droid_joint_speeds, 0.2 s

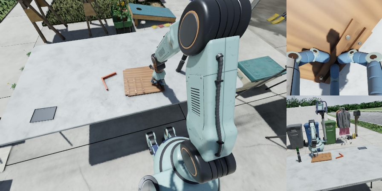R joints 1 29 107 -14 34 106, 455 -39 17, 1 -14 -99, -8 -99 14, 17, tips 0 -19 132, 13 9 132, -13 9 131. Torso joints 180. Base. Head -14 62. Camera 41 194 650, 46 -11 -88, -24 -97 0

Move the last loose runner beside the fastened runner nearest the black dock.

[0.00, 0.00, 0.00, 0.00, 0.00, 0.00, 0.82, 0.000, -0.015, 0.005, 0.016, 0.011, 0.006, -0.019, 0.011, 0.002, 0.000, 0.000, 0.000, 0.00, 0.00, 0.00]
